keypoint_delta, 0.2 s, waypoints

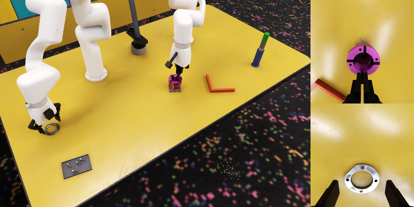R -478 878 696, 1 100 1, 55 -1 84, 82. L 131 800 1001, 0 100 0, -73 0 68, 4. Camera 1674, 0 73 69, 100 -1 0

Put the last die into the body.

R500509500499500498499501499 L500500500503500497497500503
